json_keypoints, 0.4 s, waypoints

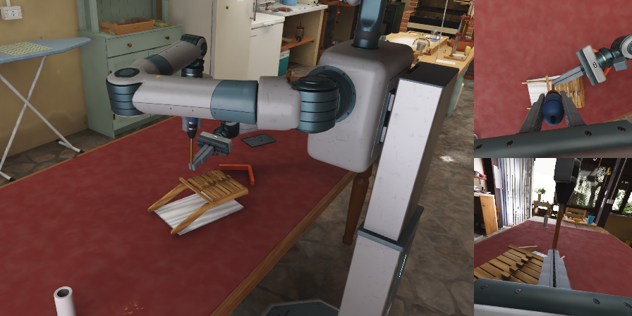R 548 70 892, -9 97 -23, 100 9 0, 2. L 548 82 1047, 0 0 -100, -28 -96 0, 36. Camera -262 1065 1594, 48 -75 -46, -82 -56 6
{"right": {"points": [558.3, -46.4, 920.4, 536.9, 68.9, 892.4, 558.5, 70.8, 892.4]}, "left": {"points": [548.0, 81.7, 1166.8, 540.3, 54.9, 1046.8, 555.8, 108.9, 1046.8]}}

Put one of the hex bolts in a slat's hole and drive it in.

{"right": {"points": [557.4, -42.2, 943.9, 537.8, 65.4, 893.6, 557.7, 67.2, 893.6]}, "left": {"points": [546.8, 81.9, 1166.8, 542.3, 73.0, 1046.8, 551.1, 91.2, 1046.8]}}
